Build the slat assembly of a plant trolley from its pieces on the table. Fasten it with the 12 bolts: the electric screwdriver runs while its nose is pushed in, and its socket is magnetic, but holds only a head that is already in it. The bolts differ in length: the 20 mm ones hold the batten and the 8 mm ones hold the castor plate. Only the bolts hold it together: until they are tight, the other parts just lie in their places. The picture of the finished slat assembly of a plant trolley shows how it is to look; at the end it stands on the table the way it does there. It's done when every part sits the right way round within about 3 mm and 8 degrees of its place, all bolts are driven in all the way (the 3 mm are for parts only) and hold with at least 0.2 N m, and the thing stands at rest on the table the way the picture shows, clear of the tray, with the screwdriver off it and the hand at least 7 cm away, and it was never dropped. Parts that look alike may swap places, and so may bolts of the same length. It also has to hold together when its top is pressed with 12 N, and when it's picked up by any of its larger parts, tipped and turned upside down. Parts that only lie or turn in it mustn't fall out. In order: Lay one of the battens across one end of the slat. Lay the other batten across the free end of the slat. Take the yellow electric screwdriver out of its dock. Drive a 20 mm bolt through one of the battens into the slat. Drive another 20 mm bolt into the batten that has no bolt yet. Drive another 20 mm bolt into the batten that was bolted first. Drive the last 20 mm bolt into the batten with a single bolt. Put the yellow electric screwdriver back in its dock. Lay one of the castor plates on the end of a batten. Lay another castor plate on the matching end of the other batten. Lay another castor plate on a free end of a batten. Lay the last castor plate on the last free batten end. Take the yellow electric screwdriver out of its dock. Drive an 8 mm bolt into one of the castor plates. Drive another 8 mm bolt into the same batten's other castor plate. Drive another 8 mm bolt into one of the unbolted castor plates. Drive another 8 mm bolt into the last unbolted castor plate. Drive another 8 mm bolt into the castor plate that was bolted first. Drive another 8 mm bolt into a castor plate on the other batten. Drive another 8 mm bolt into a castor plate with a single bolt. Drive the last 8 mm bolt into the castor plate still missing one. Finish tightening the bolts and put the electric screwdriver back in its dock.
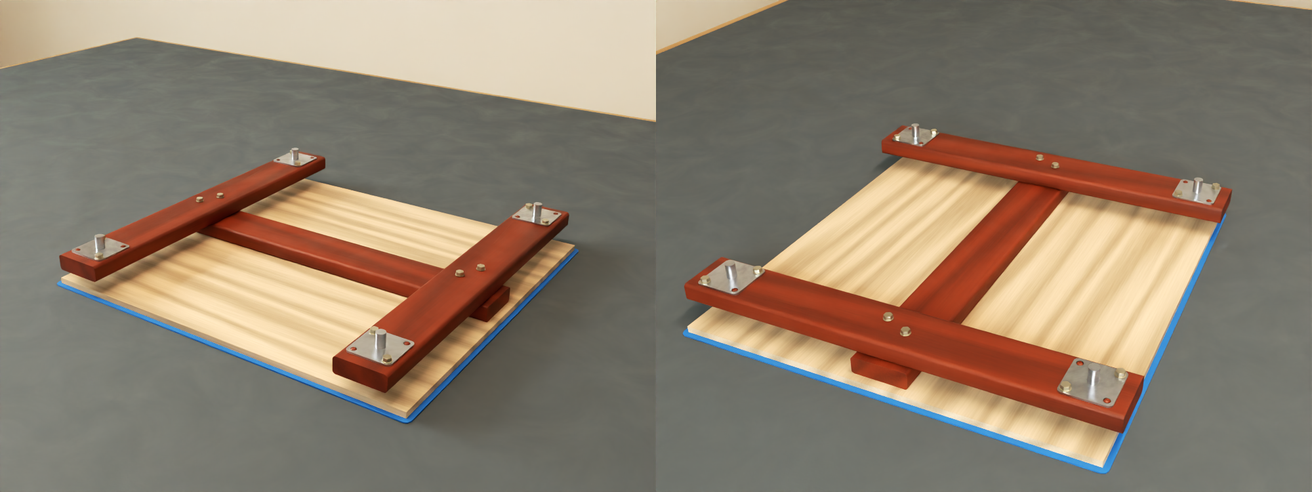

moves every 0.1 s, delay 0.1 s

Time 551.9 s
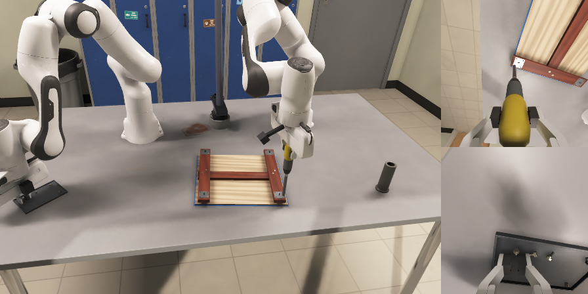C533 R340700471500600499547500588006e382563534 L559647475503600501466500594034e543560588

hold
L501500500
hold
hold
hold
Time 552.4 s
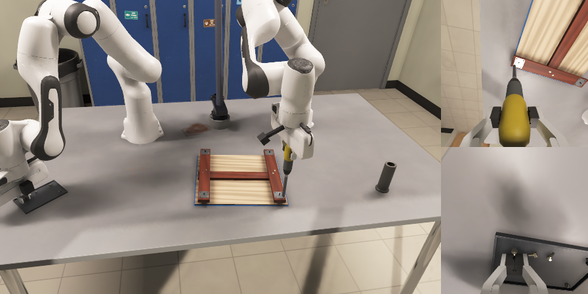C533 R340700471500600499547500588002e382563534 L559648475503600501466500594034e542561588

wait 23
L501499499
hold
L501500499
hold
L501502499
hold
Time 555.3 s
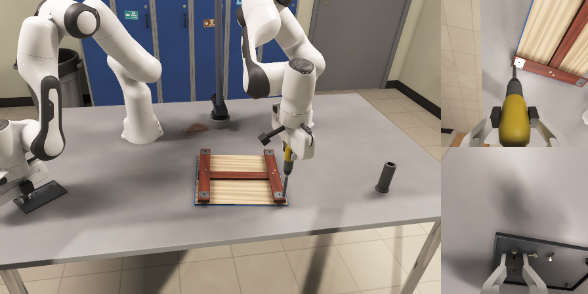C533 R340700471500600499547500588002e382563534 L559648474502600502466499594034e543561587

L500501500
hold
hold
hold
hold
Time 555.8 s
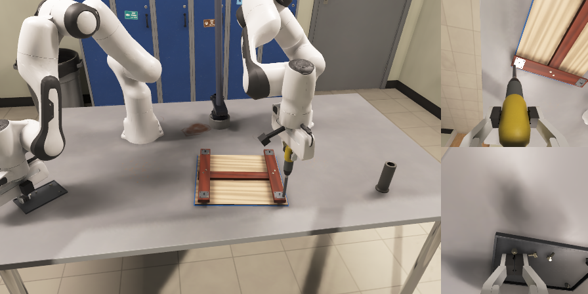C533 R340700471501600499547500588002e382563534 L559648474502600502466499594034e543561587

hold
hold
L499500501
L498500502
L498500502
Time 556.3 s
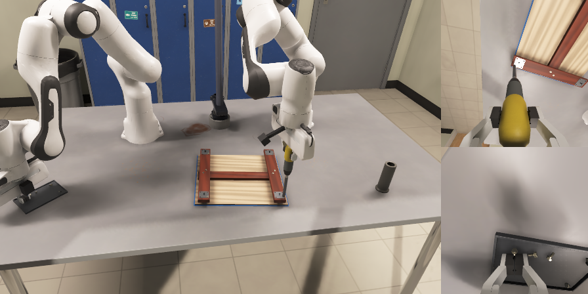C533 R340700471501600499547500588002e382563534 L559648474503600501466500594034e543561587

hold
L500499501
hold
hold
L500500500
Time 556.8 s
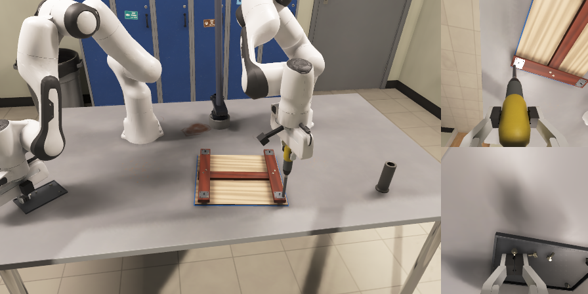C533 R340700471501600499547500588002e382563534 L559648475503600501466500594034e542561588

L501500499
hold
hold
hold
hold
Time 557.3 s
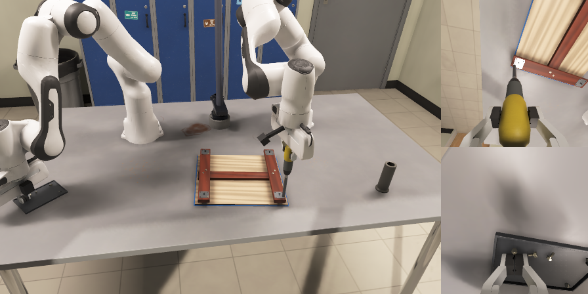C533 R340700471500600499547500588002e382563534 L559648475503600501466500594034e542561588

hold
hold
hold
hold
hold
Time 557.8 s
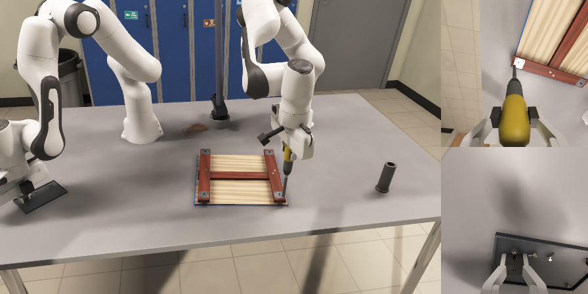C533 R340700471500600499547500588002e382563534 L559648475503600501466500594034e542561588

R500498500
R500495500 L500501500
R502490500500501500500 L500503500
R507484501501503499500 L500504501
R516481502503506497500 L500504501
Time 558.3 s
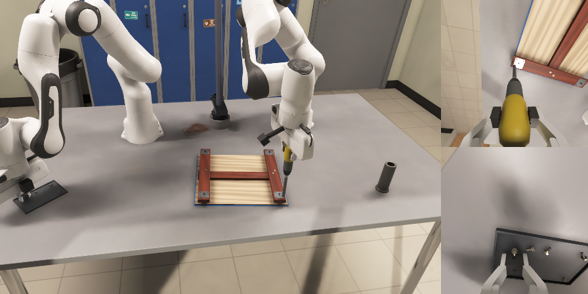C533 R340697472501600500548500588002e383561535 L559649475503600501466500594034e542561587

R529482503505512493500 L500504501
R541486504507517491500
R548488504509519490500 L500504501
R553490504511520489500
R554491504512521488500 L500504501
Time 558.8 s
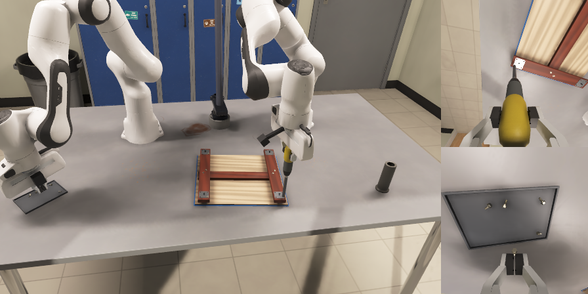C533 R359689474516598509569483570002e391554539 L559649475503600501466500594034e542561587

R554491504513521489500
R554491504514520490500 L499504501
R554491504515520491500
R553490505515520491500 L500504501
R554489504516519491500 L500504501
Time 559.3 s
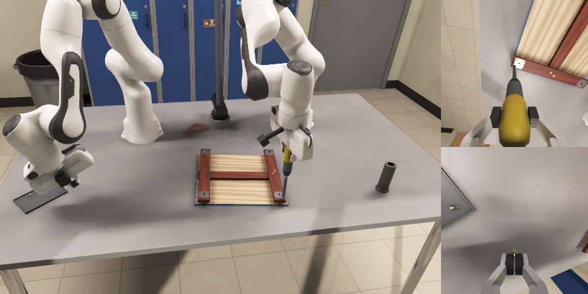C533 R391684477541589522584454528002e399550540 L559649475503600501466500594034e542561587

R554490504517518492500 L500504501
R554490503518518492500
R555490503519517493500 L500504501
R554490503520516493500
R554490504521516494500 L500505501
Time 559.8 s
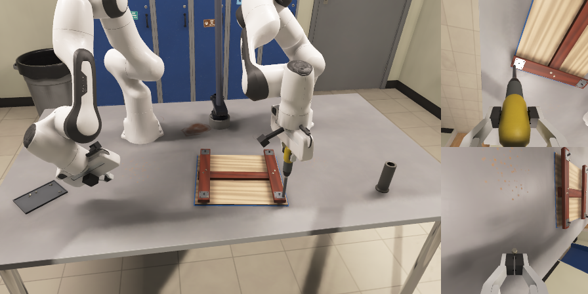C533 R419679479560573533580442483002e404550539 L559650475503600501466500594034e542561587

R553490504521515494500
R553490504522514494500
R553490504523513495500
R554490504523512495500
R553490504523511496500
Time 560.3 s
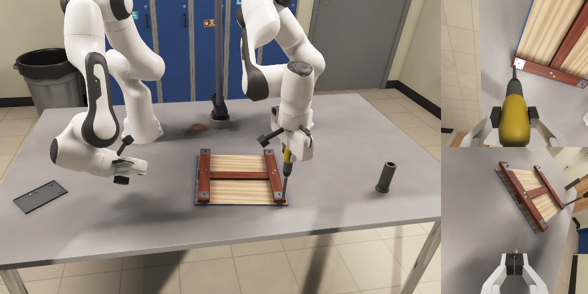C533 R444674481574554541567450445002e407552535 L559650475503600501466500594034e542561587

R553490504524510496500
R552489504525509496500
R553489504526508496500
R551490504525507496500
R549492505523506497500
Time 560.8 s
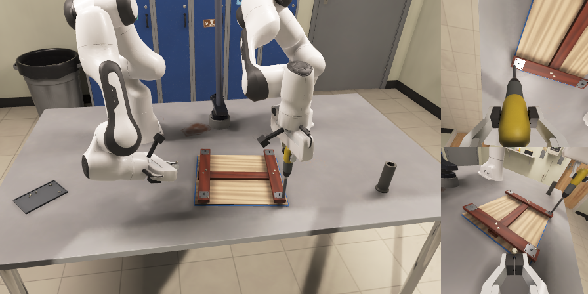C533 R472668484583529547554479418002e412556530 L559650475503600501466500594034e542561587

R544494505519505498500e505510489
R538497507513503498500
R530500509507502498500
R523502510503501499500
R517503509
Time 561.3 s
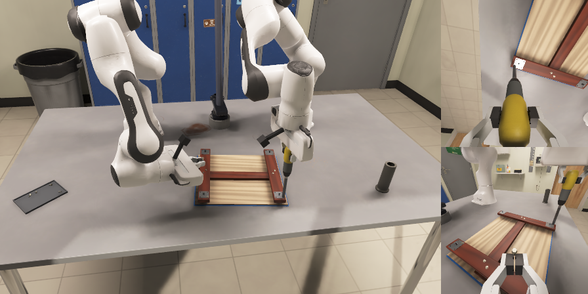C533 R493666489587514548548500412002e416561524 L559650475503600501466500594034e542561587

R512502506
R508501504
hold
hold
hold
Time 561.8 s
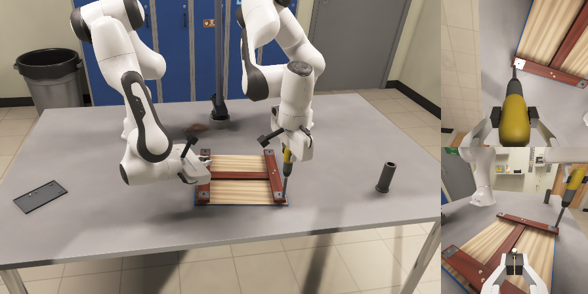C533 R497667491587514548548500412002e417561524 L559650475503600501466500594034e542561587

hold
hold
L500503501
L500499500
L500497499
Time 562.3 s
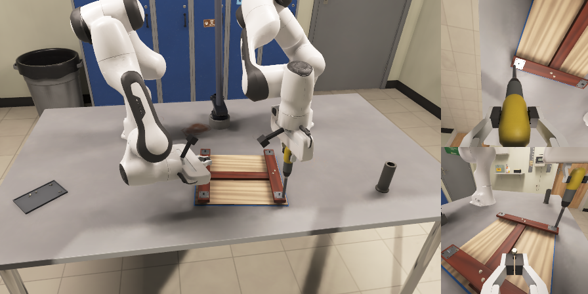C533 R497667491587514548548500412002e417561524 L559649475503600501466500594034e542561587

L500498500
L500499500
hold
hold
hold
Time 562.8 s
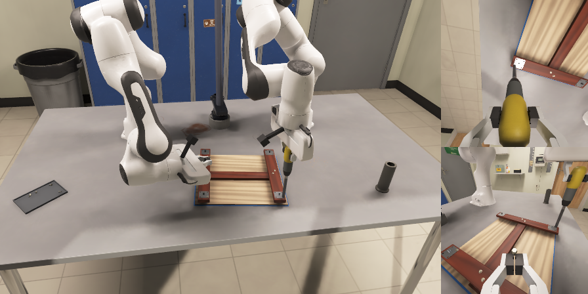C533 R497667491587514548548500412002e417561524 L559649475503600501466500594034e543561587

hold
hold
hold
hold
hold
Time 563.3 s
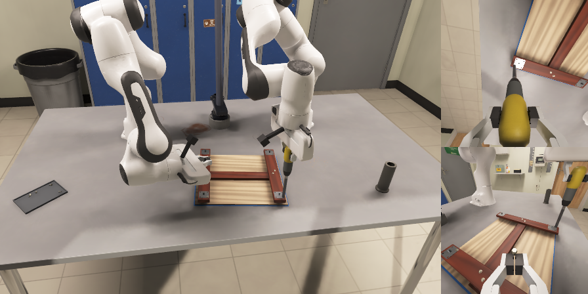C533 R497667491587514548548500412002e417561524 L559649475503600501466500594034e543561587

hold
hold
hold
hold
hold
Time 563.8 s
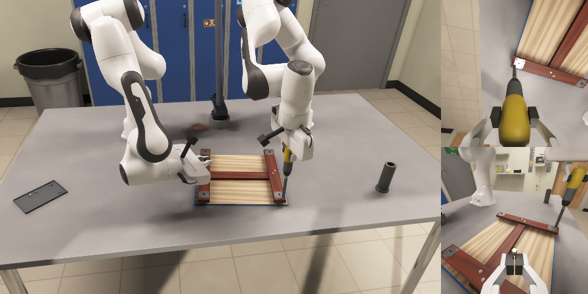C533 R497667491587514548548500412002e417561524 L559649475503600501466500594034e543561587

hold
hold
hold
hold
hold
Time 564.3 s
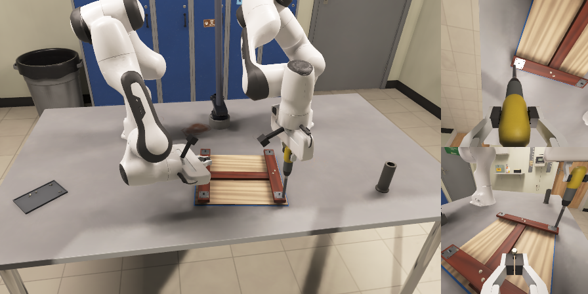C533 R497667491587514548548500412002e417561524 L559649475503600501466500594034e543561587

hold
hold
hold
hold
hold
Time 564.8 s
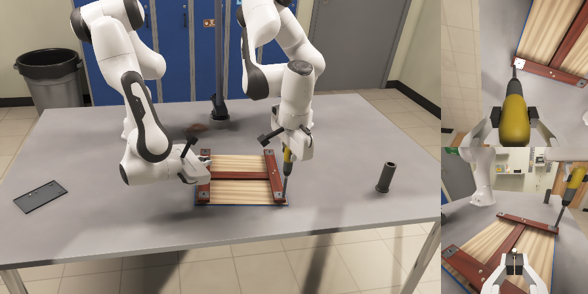C533 R497667491587514548548500412002e417561524 L559649475503600501466500594034e543561587

hold
hold
hold
hold
hold
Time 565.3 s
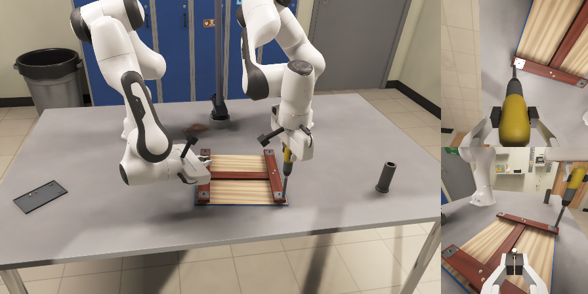C533 R497667491587514548548500412002e417561524 L559649475503600501466500594034e543561587

hold
hold
hold
hold
hold
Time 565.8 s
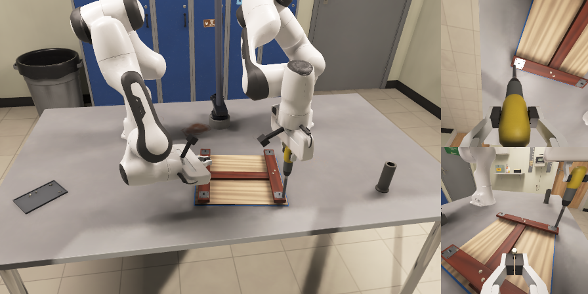C533 R497667491587514548548500412002e417561524 L559649475503600501466500594034e543561587

hold
hold
hold
hold
hold
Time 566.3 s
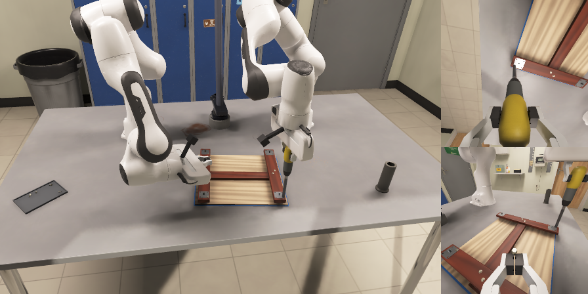C533 R497667491587514548548500412002e417561524 L559649475503600501466500594034e543561587

hold
hold
hold
hold
hold
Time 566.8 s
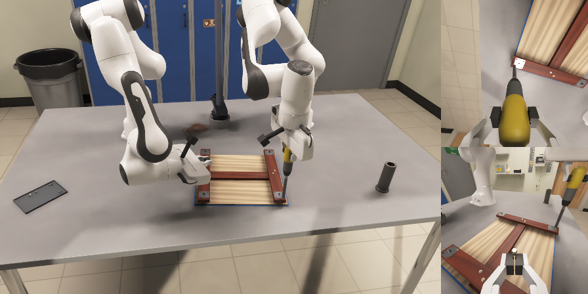C533 R497667491587514548548500412002e417561524 L559649475503600501466500594034e543561587

hold
hold
hold
hold
hold
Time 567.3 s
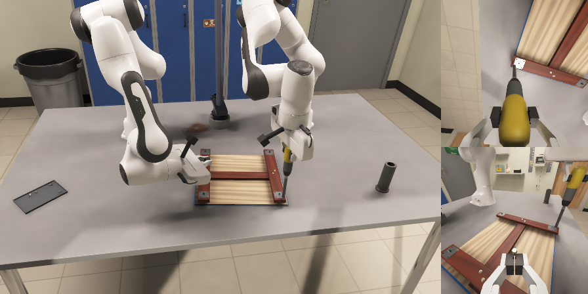C533 R497667491587514548548500412002e417561524 L559649475503600501466500594034e543561587

hold
hold
L500498500
L500496500
L500494500
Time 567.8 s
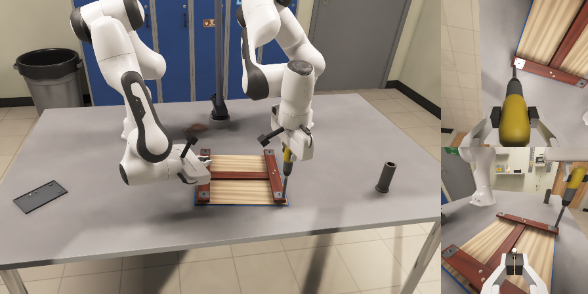C533 R497667491587514548548500412002e417561524 L559649475503600501466500594034e543560587

L500493500
L499493501e499500502
L498492501
L492488502
L484482505
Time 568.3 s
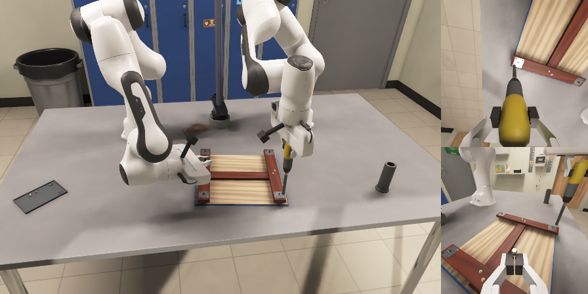C533 R497667491587514548548500412002e417561524 L558646475503600501466500594034e543560588

L473478509
L467476512e497496519
L461476514
L459477515
L458477515e497498517
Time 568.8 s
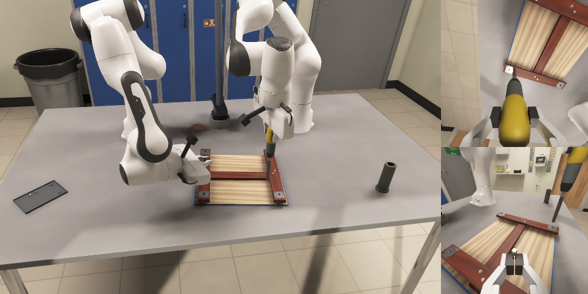C533 R497667491587514548548500412002e417561524 L542634480503600501466500594034e542557597

L458477516
L458477515
L460477515
L460476516e497501510
L459477516
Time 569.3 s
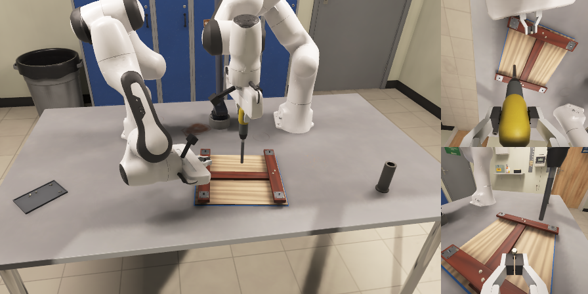C533 R497667491587514548548500412002e417561524 L518621489503600501466500594034e541557606

L460480513
L465485509
L471492503
L477499498e492508492
L483502496
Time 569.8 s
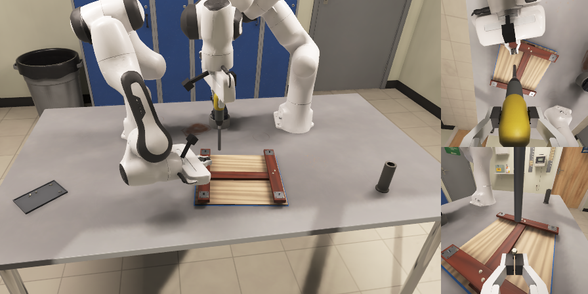C533 R497667491587514548548500412002e417560524 L501615493504600501466500594034e539559606

L489502496
L494501497
hold
hold
hold
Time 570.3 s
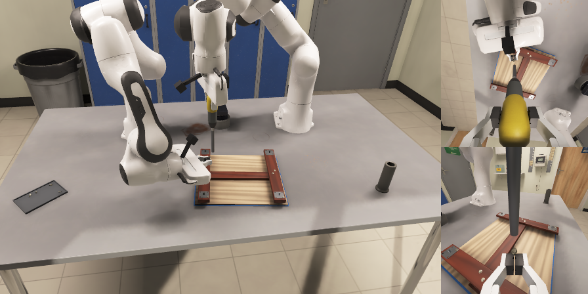C533 R497667491587514548548500412002e417561524 L498616491503600501466500594034e537560604

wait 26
L499499500
L497501499
L495503497
L495505496
L495505496
L497505498
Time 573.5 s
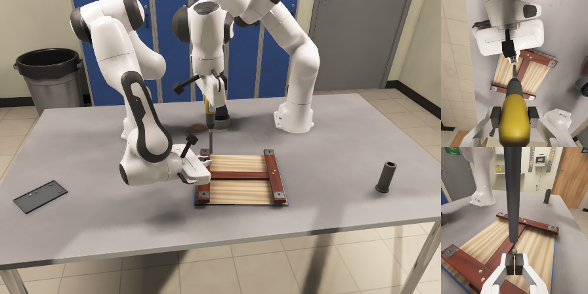C533 R497667491587514548548500412002e417561524 L496617490503600501466500594034e537562603

L498505500
L500504500
L500504500
L500504500
L500505501
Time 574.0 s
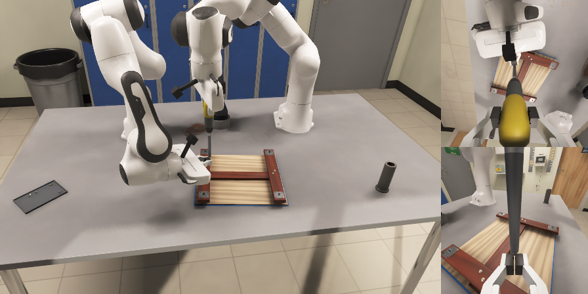C533 R497667491587514548548500412002e417561524 L495620490503600501466500594034e536562602

L501507501
L501508500
L500507500
hold
L500504501
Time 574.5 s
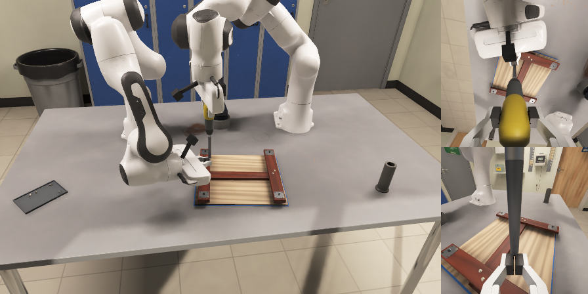C533 R497667491587514548548500412002e418561524 L495621490503600501466500594034e536563602

L500503501
L500500500
L500497500
hold
hold
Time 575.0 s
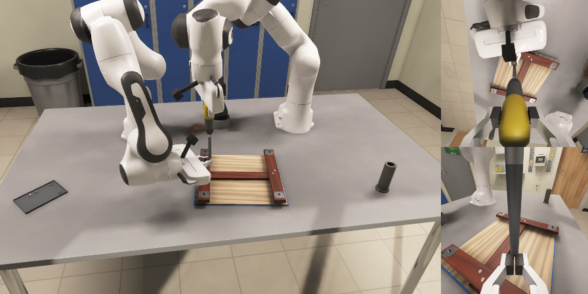C533 R497667491587514548548500412001e417561524 L495620490503600501466500594034e536562602

hold
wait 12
L500500500
R500499500500500500514 L500499500
R500499500500500500508
R500500500
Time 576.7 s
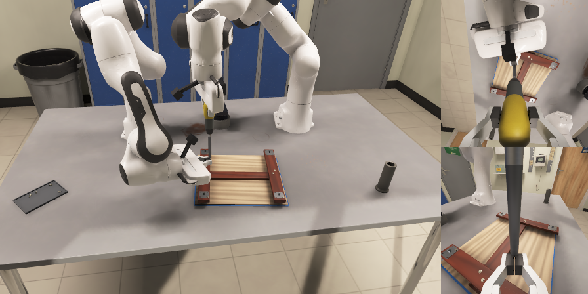C533 R497667491587514548548500412001e418560524 L495620490503600501466500594034e536562602

hold
hold
hold
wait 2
L500498500
R497499498 L500495500e498502501
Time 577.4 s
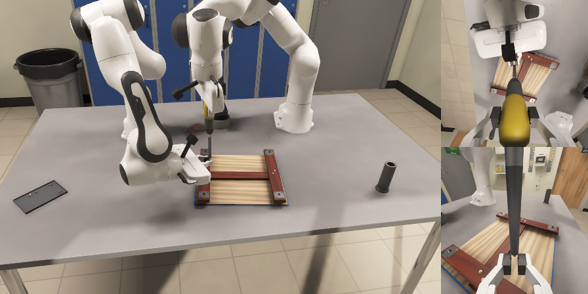C533 R497667491587514548548500412008e417561524 L495621490503600501466500594034e536562602

R493499496 L500492501
R485498492 L505491505
R478497489499500501500 L512492509
R469498488496500502500 L521497516
R462502489493499503500 L530505523e512487528
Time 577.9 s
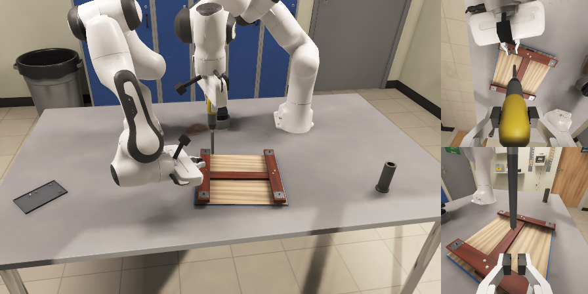C533 R489666487587516547548499412008e415560525 L499617493503600501466500594034e537561605

R455506492490498505500 L536511529
R451507495486497507500 L539513531
R449508497484497508500 L540513532e513493535
R448509497484497509500 L540513531
R447510497485496509500 L540513531
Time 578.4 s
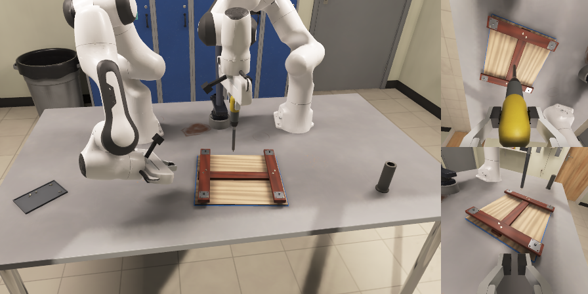C533 R465669483582535545552485416008e411555530 L518624508502600501466500594034e544554622

R447509498485495509500 L540513531
R447510498485494510500 L539513531
R447509497485494510500 L539513530
R447510497486494510500 L540514530e500516534
R446510497486494510500 L540514531e488530536
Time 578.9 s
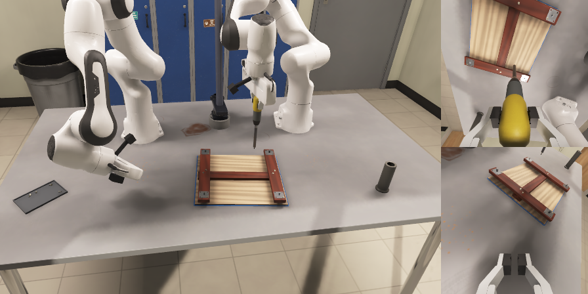C533 R433674481569561538564471429008e407550538 L541632526502600501467500594034e549557644

R447509497486493510500 L538514529e483537534
R447509496486492511500 L535514526e482539529
R448509497486492511500 L528515521e488530520
R448509498487492511500 L519515514e490522512
R446509497488492511500 L510512507e490516505
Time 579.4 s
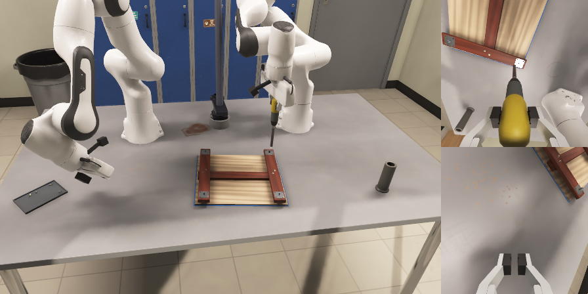C533 R408679480554579529577468445008e404549541 L556639539502600501466500594034e543572656

R446509496488491511500 L504509502e490513500
R447509496488491512500 L500505500
R447509496488491512500
R447509497489490512500
R446509497490490512500
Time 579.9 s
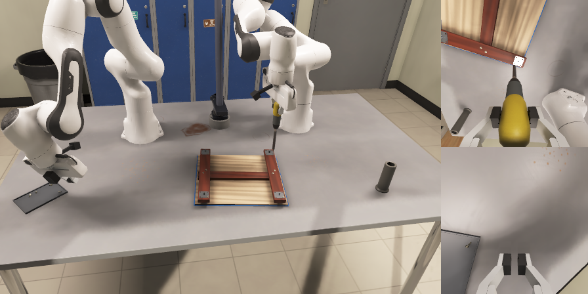C533 R377683477531594516591476468008e399549542 L557643540503600501466500594034e540577657

R447509496490490513500
R447510496490490513500
R448509496491491513500
R450510497492491512500 L500499500
R459511497493492510500
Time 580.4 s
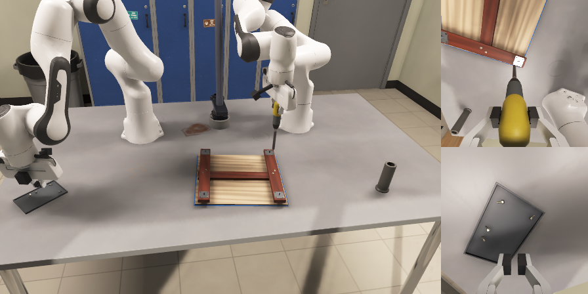C533 R349688475508600504599493487008e393553539 L557643540503600501466500594034e540577657

R472515498495495508500
R485513498497498505500
R495511499499499502500
R499506499
hold
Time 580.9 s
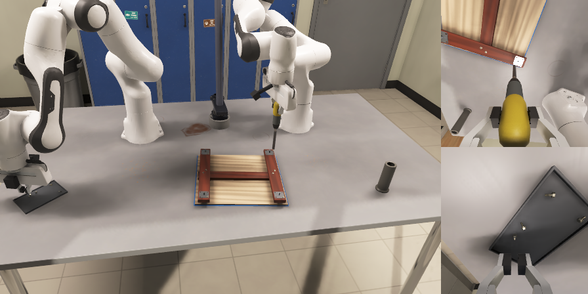C533 R341694475501600500600499493008e389558535 L557643540503600501466500594034e540577657

hold
hold
hold
hold
hold
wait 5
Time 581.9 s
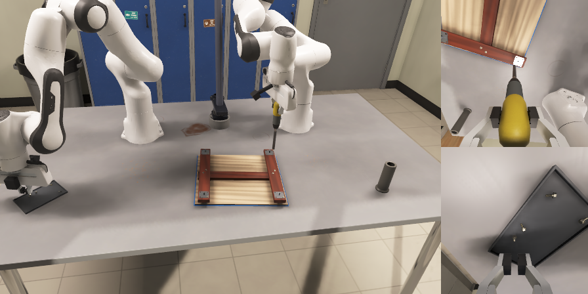C533 R341694475500600499600500493008e389558535 L557643540503600501466500594034e540577657

hold
hold
hold
hold
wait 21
R500503500500501500500 L500502500
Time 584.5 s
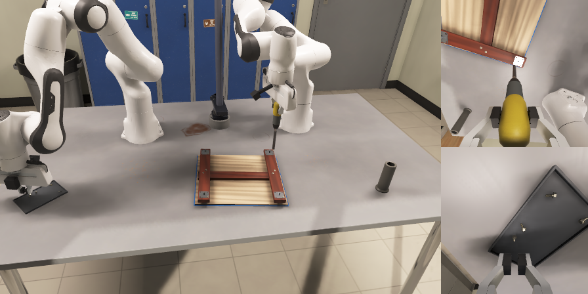C533 R341694475500600499600500493008e389558535 L557643540503600501466500594034e540577657

R500506500 L500505500
R500509500500501500500 L501506500
R499510500500501500500 L501505500
R500509501500501500500 L500504500
R500506500 L500504500
